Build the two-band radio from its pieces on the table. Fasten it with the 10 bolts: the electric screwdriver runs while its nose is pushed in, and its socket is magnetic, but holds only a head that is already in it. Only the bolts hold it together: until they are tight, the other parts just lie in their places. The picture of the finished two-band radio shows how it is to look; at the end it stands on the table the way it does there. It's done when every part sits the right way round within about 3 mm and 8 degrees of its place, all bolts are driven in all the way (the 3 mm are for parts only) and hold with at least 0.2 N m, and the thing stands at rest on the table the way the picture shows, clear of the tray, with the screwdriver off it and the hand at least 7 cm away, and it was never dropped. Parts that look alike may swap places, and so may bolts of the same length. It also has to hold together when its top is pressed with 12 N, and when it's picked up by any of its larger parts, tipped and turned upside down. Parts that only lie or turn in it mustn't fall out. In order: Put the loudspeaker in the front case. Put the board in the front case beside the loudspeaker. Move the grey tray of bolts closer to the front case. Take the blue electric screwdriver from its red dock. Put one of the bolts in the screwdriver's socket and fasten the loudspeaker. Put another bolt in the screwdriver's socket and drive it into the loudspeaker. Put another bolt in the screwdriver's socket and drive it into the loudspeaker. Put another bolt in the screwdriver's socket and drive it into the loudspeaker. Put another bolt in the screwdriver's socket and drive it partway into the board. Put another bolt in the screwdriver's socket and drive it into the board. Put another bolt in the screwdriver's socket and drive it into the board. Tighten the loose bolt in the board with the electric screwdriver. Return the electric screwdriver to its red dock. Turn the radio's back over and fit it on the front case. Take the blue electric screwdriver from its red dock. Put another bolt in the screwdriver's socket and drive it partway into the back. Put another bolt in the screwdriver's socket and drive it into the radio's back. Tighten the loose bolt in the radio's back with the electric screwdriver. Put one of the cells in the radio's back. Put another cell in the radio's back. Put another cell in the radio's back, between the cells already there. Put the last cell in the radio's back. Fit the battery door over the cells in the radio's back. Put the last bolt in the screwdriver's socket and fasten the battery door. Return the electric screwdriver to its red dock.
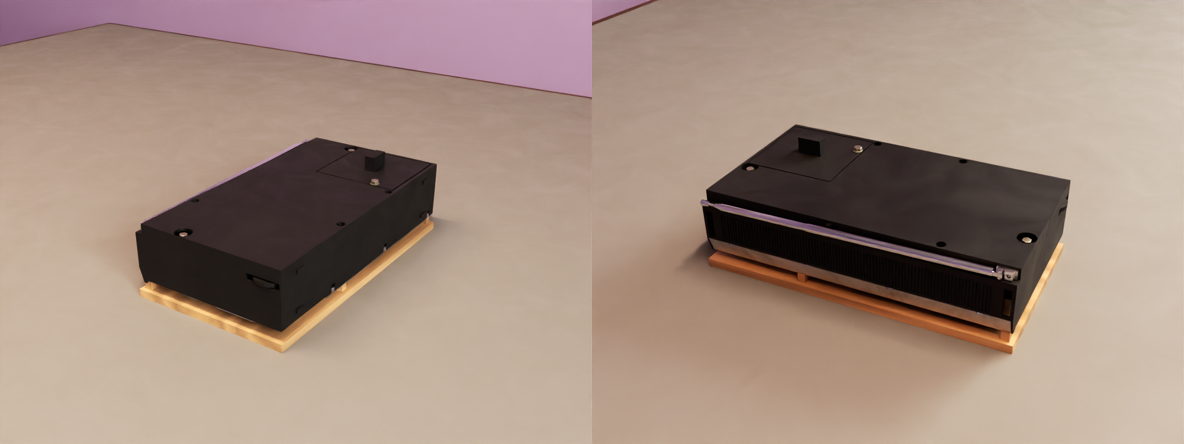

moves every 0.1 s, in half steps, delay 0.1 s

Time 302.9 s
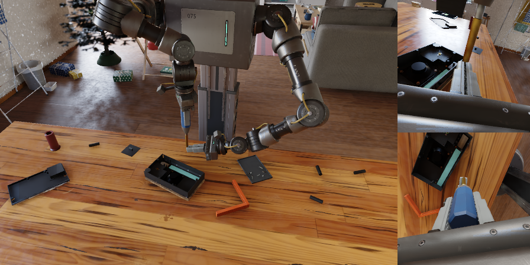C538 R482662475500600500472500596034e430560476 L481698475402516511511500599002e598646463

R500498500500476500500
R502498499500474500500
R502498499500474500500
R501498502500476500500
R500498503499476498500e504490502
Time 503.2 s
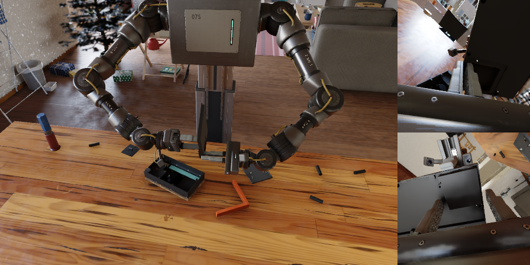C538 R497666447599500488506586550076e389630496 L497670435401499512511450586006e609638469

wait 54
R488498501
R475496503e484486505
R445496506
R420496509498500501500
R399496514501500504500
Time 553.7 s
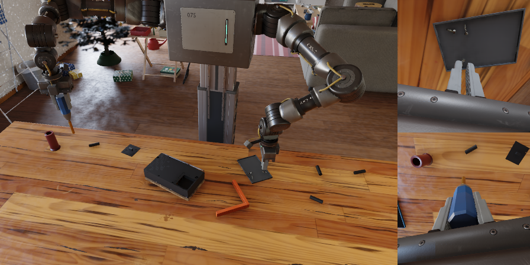C538 R360656490499600500599501513034e353571549 L563714463500600500503500600009e611608449

R617500464500472497500e521482433
R615502468500470497500
R614502474500470500500
R616502480500472500500e534486424
R620498482500472500500
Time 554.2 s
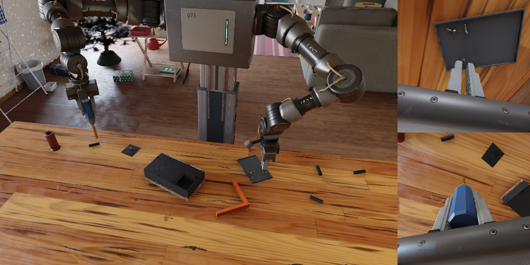C538 R391656482499600500592501540034e360566528 L563714463500600500503500600009e611608449

R618498486502474499500
R621498486502474499500 L500500500
R619500490500474497500e559488415
R618498496499474498500
R618498503500474500500
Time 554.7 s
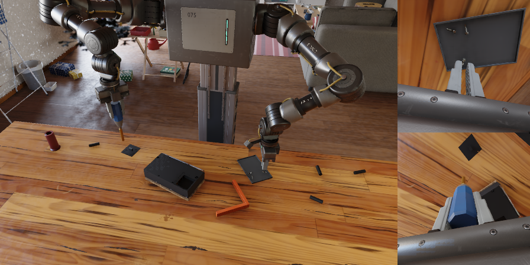C538 R418656479499600500582501557034e370563511 L563714463500600500503500600009e611608449

R617498509500474500500e580492422
R617496509502474499500
R615494508502476499500
R614494507500476500500e599490433
R614498507500474500500
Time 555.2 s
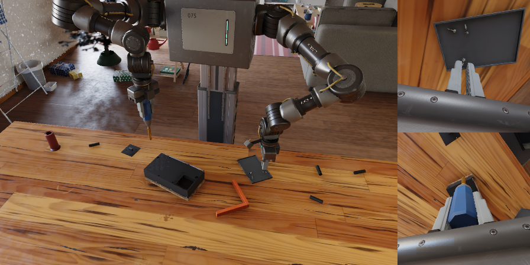C538 R447656480499600500568500574034e391561492 L563714463500600500503500600009e611608449

R611498506500476500500
R605498508500478500500e603496455
R589498510499482498500
R562498507500486497500
R532498504
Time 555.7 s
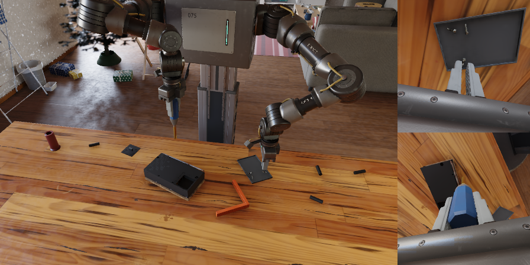C538 R472656482499600500553501585034e417560479 L563714463500600500503500600009e611608449

R511498502500496500500
hold
hold
hold
hold
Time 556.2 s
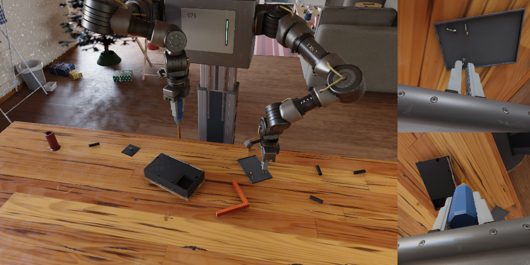C538 R474656482499600500550501586034e421561477 L563714463500600500503500600009e611608449

hold
hold
hold
hold
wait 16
L500506500
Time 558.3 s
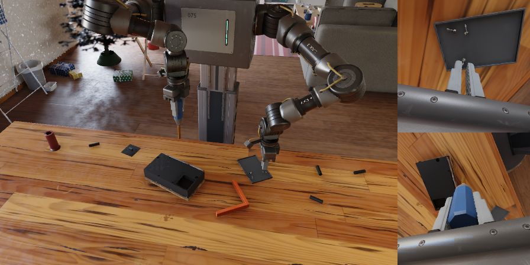C538 R474656482499600500550501586034e421561477 L563714463500600500503500600009e611608449

L503518500
L503528500
L502532499
L499526498
L500516500
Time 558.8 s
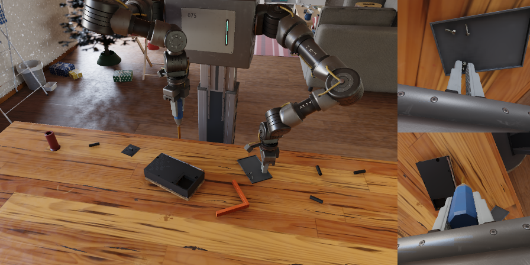C538 R474656482499600500550501586034e421561477 L563720463500600500503500600009e611611449

L498508501
hold
L498504501
hold
L500502500500500500496
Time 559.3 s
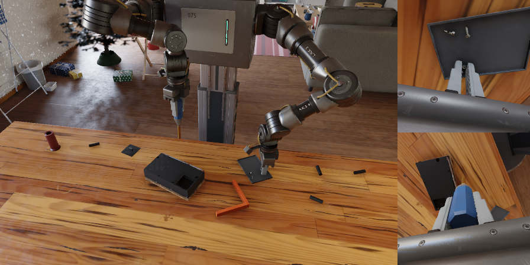C538 R474656482499600500550501586034e421561477 L563722463500600500503500600009e610613450

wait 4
L501502502500500500497
hold
hold
hold
L500500500
L496496501
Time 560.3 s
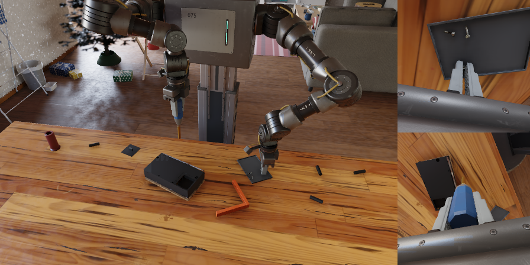C538 R474656482499600500550501586034e421561477 L563722463500600500503500600006e610613450

L489492498
L485496496
L485502496500500500505
L490506497
hold
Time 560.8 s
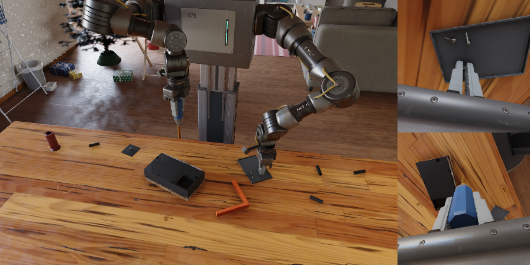C538 R474656482499600500550501586034e421561477 L560721462500600500503500600011e608614449

L498500501
hold
hold
hold
hold
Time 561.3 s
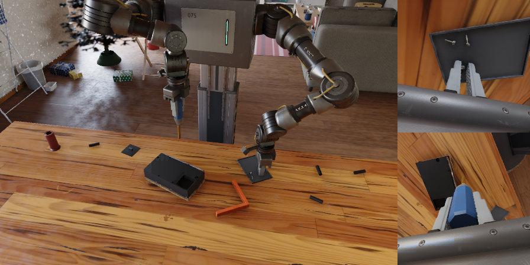C538 R474656482499600500550501586034e421561477 L560721462500600500503500600011e607614449

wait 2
L503500500
L506500501
L508498501
L511498502
L511498502
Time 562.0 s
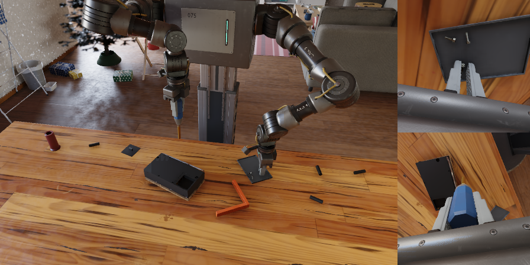C538 R474656482499600500550501586034e421561477 L562721462500600500503500600011e609613449

L510498500
L507498500
L504500499
L501502502
hold
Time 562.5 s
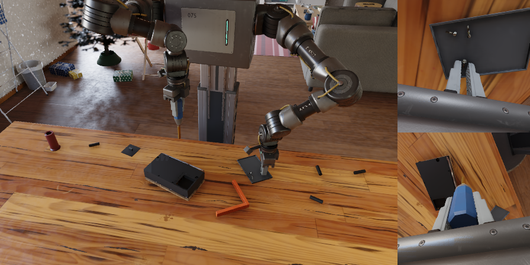C538 R474656482499600500550501586034e421561477 L563721462500600500503500600011e611613450

L500502500
L500502500
L500502500500500500495
hold
hold
L501500502500500500497
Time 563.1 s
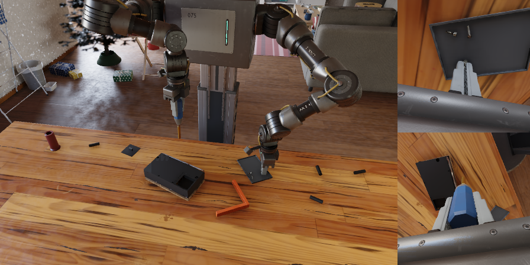C538 R474656482499600500550501586034e421561477 L563722462500600500503500600003e611613450

hold
hold
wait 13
R501504502 L500492500
R502514503 L498480501
R502524503 L488458504e495470489
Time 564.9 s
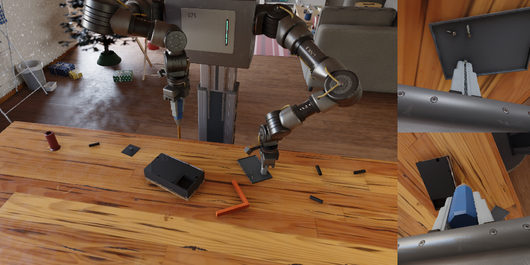C538 R474657482499600500550501586034e421561477 L563721462500600500503500600002e611613450

R502526503500500497500 L473436510501500502500
R502520503 L442438515502500516500
R500510503 L406460524504502539500
L380480533507502561500
L371490534506504577500e573550556
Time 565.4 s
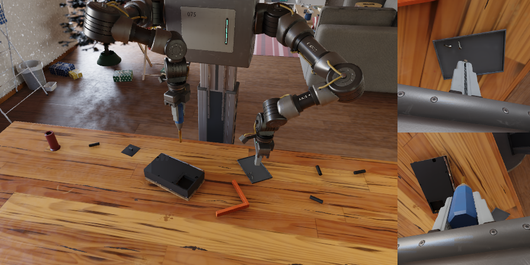C538 R475662482500600500550500586034e421566476 L549709466484599502504499600002e614609451

L370490532506502587500
L372486528505502588500
L372480528503502589500
L374480530503502589500
L375482532504500586500e462608547
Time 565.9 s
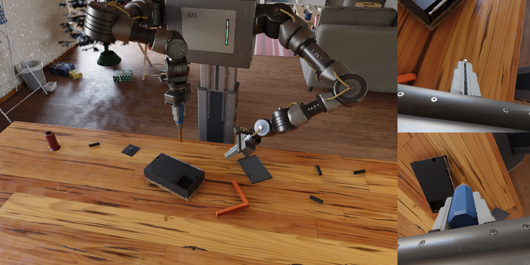C538 R475662482500600500550500587034e421566476 L517706474424564509509497600002e622629465

L381484530502498580500
L388488530501498563500
L394496528501500539500
L401496520500500517500
L406490514
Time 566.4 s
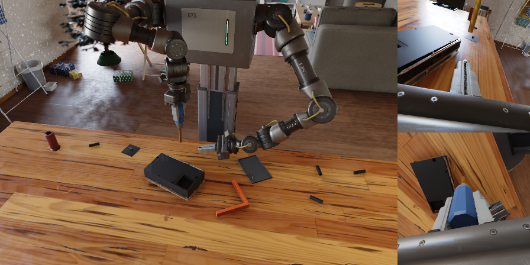C538 R475662482500600500550500586034e421566476 L491703481402519510510499599002e608648472

L423486506498498501500
L446488504
L471494504
hold
hold
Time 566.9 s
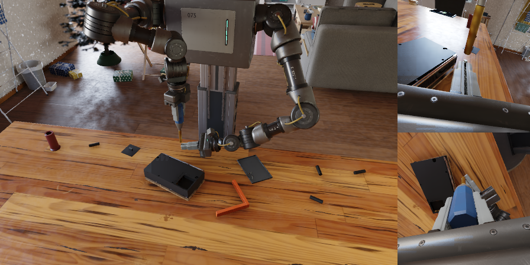C538 R475662482500600500550500587034e421566476 L474701483402517509510500600002e596654472

L500500500
hold
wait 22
R500502500
R498510501
R498514504
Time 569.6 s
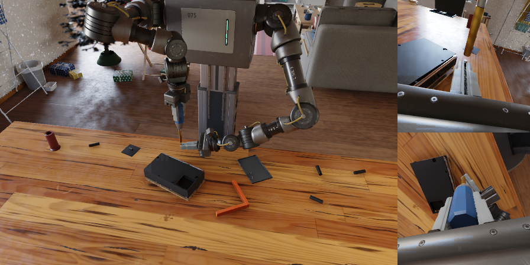C538 R475663482500600500550500587034e421567476 L474701483402517509510500600002e595654472

R500510503
hold
R500500500
R497500500500496500500
R500500500500488500500
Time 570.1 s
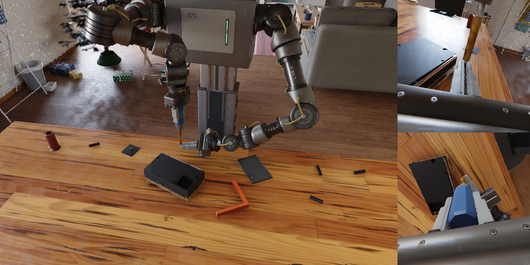C538 R475665483500600500550500587034e421568475 L474701483402517509510500600002e595654472

R503500500500480500500
R502500503500476500500e509494499
R500500503500474500500
R498498501500474500500
R498500501501476502500
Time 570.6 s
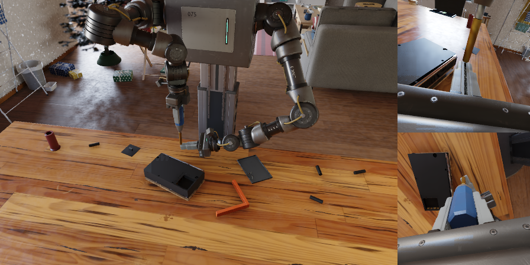C538 R475665483500600500533500594034e421568475 L474701483402517509510500600002e595653472

R500498500501476502500 L500498500
R500500500498474501500
R500500500498474501500
R500498503500476500500
R500498503501476502500
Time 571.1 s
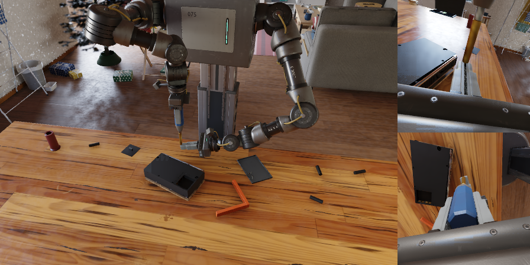C538 R475665483500600500510500599034e421568475 L474701483402517509509500600002e595653472

R500498503500474503500
R500498500501474502500
R500498500500476500500
R500498500500478500500
R498496501498484501500
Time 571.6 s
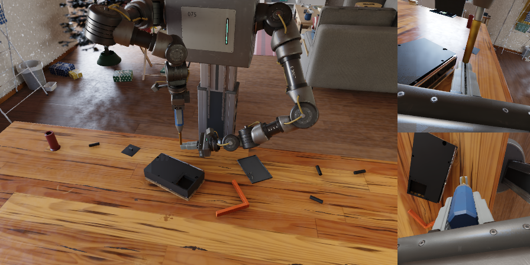C538 R475665483500600500489500599034e422568475 L474701483402517509509500600001e595653472

R500496500
hold
R500498500501498502500
hold
hold
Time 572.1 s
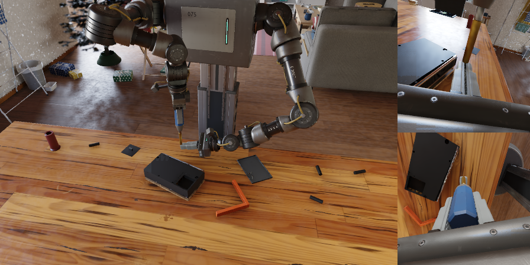C538 R475665483500600501485499599034e422568475 L474701483402517509510500600002e595653472

hold
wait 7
L500500500500500500514
L500500500500500500508
hold
hold
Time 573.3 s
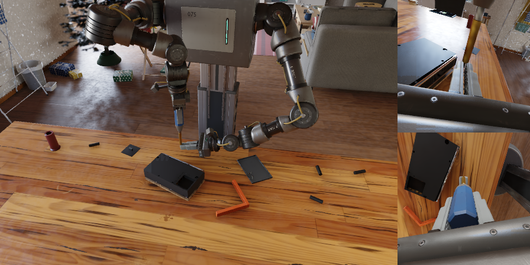C538 R475665483500600501485499599034e422568475 L474701483402517509510500600009e595653472

L503500500
L513498501
L526496498
L547492493
R500496500 L563488484
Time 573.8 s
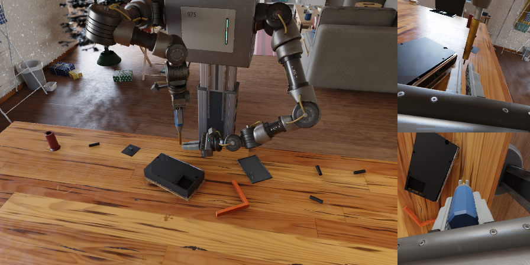C538 R475665483499600501485499599034e422568475 L477700483402517509509500600009e597653472

R492496499 L555484457499502491500e546454469
R478494494e475490510 L534484431499504481496
R451490484 L499486410496508471500
R428486473 L472492407495510466500
R415486468 L463492411494508465497
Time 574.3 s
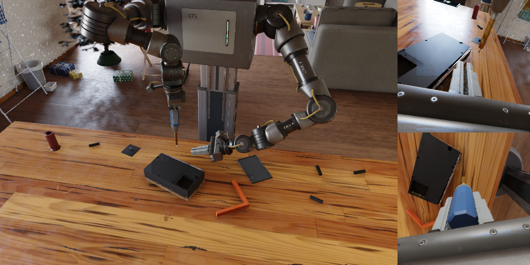C538 R469664481499600501485499599034e417567477 L486697468405530512513500599001e605642463

R412492467 L466494423496506468500
R427502471e435498530 L478494446498506477500
R448516479 L487494465498504484500
R469530485 L495496484
R484538492
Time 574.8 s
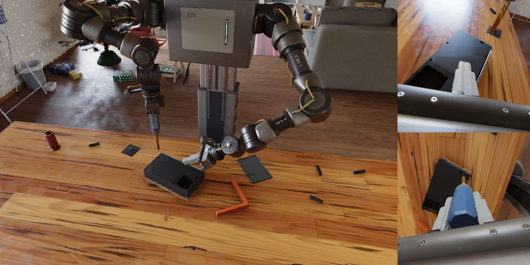C538 R450667474500600501485499599034e399568485 L479696453415550516518500598000e592628450

R492536496
R497528500
R501514502
hold
hold
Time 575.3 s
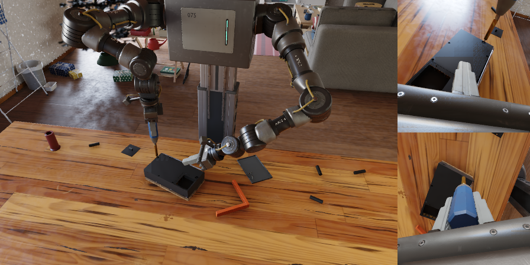C538 R449673473500600501485499599034e398573484 L479696453415550516518500598000e592628450

L501500502
hold
hold
hold
hold
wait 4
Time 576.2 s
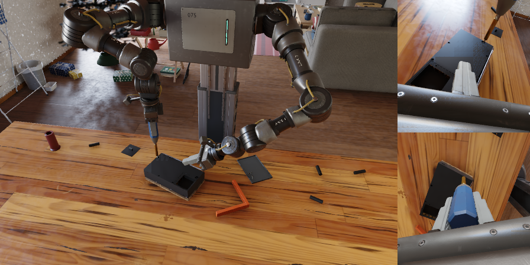C538 R450673473500600501485499599034e399573484 L479696453415550516518500598000e592628450

hold
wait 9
R502498499
R502496496
R501498494
hold
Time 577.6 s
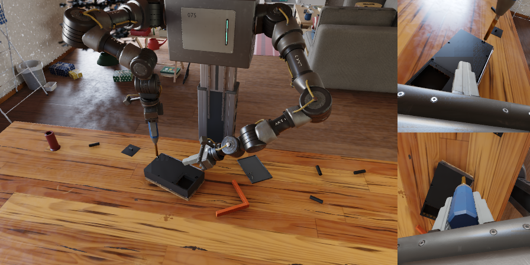C538 R450673473500600501485499599034e399573484 L479696453415550516518500598000e592628450

R502500499
R503500500
R501500502
R500498503
hold
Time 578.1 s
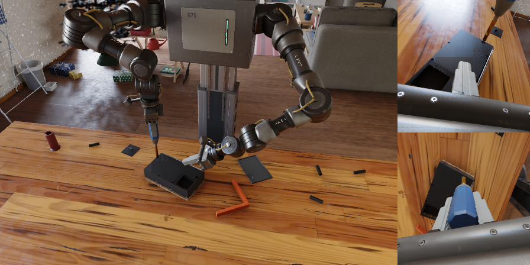C538 R450673472500600501485499599034e399574484 L479696453415550516518500598000e592628450

R499498498
hold
R503498500
hold
R501498504
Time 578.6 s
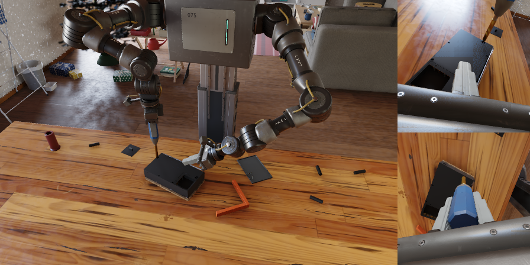C538 R450673472500600501485499599034e399574484 L479696453415550516518500598000e592628450

R497498502
R496498498
R498500497
hold
R501502502
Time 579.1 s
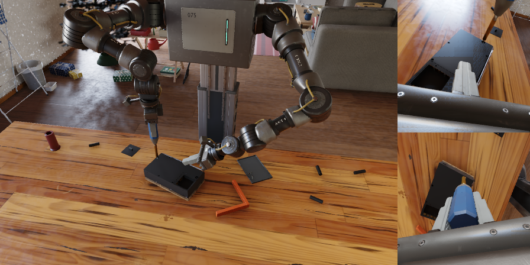C538 R449673472500600501485499599034e399574484 L479696453415550516518500598000e592628450

hold
hold
R500502500499500498500
hold
hold
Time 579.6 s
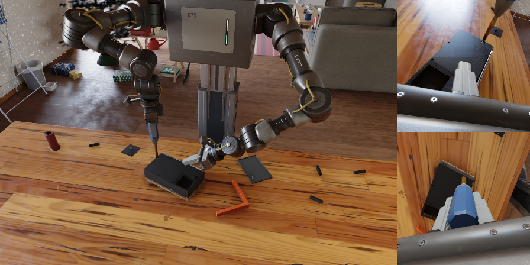C538 R449673472500600500485500599034e399574484 L479696453415550516518500598000e592628450

hold
R503498500
R503496500
R503496500
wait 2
R498498501
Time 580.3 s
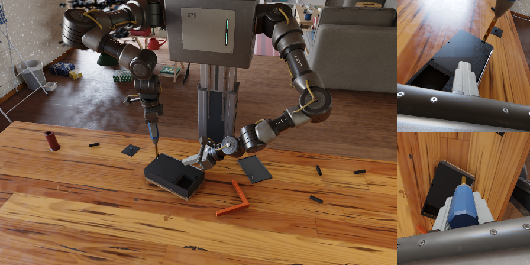C538 R450673472500600500485500599034e399574484 L479696453415550516518500598000e592628450

R499500498
hold
R503500500
R502500503
hold
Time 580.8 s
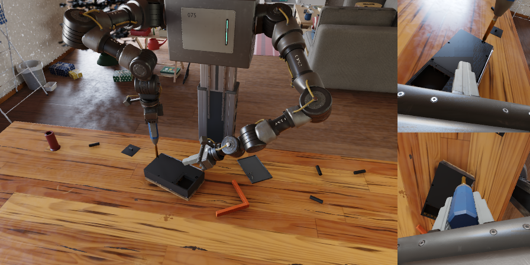C538 R450673472500600500485500599034e399574484 L479696453415550516518500598000e592628450

R498500501
Re500496500
R499500498
R502500499
R503502500
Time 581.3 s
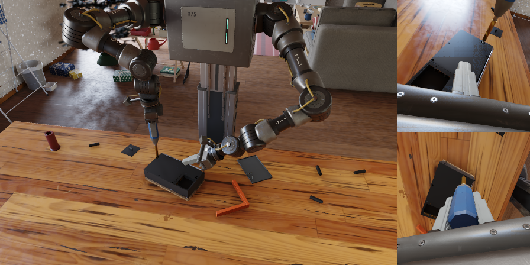C538 R450673472500600500485500599034e399573484 L479696453415550516518500598000e592628450

hold
R500504500
hold
hold
hold
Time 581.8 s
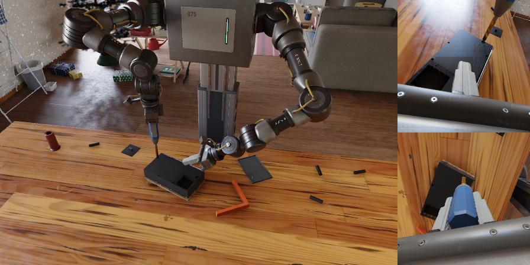C538 R450673472500600500485500599034e399573484 L479696453415550516518500598000e592628450

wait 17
R499504498
R499506498
R499508498
hold
R498506497
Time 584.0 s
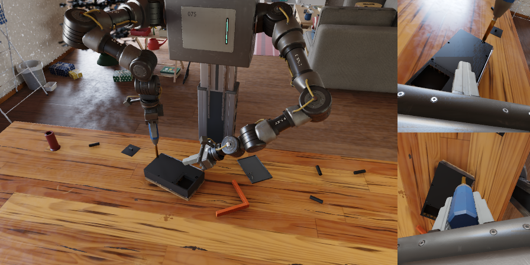C538 R450674472500600501485499599034e399574484 L479696453415550516518500598000e592628450

R498506497
R499506498
R500508503
hold
R497506502
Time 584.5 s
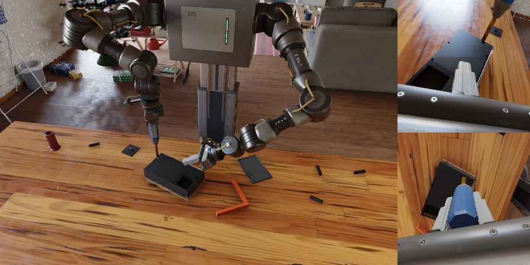C538 R450674472500600500485500599034e399574484 L479696453415550516518500598000e592628450

R496506501
R496508498
hold
hold
R500508500
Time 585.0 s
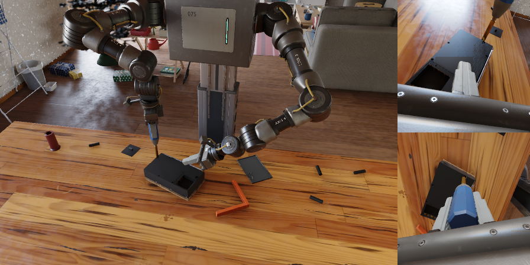C538 R450674472500600500485500599034e399574484 L479696453415550516518500598000e592628450

hold
R496508501
hold
hold
hold
